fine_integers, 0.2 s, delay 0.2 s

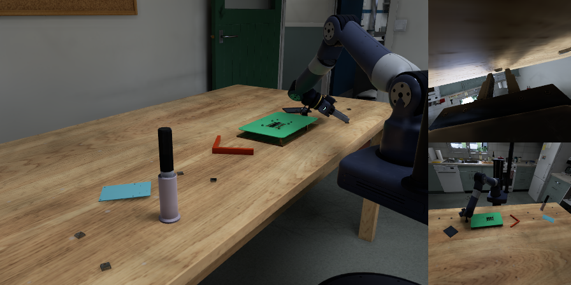R 486 -298 19, -57 -65 -50, 75 -66 0, 27. Base. Camera -411 949 417, 78 -53 -33, -56 -83 -1
48629,-29818,1896,22000,9963,-12744,2725,0,0,0

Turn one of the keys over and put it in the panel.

48613,-29927,1357,22004,9954,-12727,2725,0,0,0
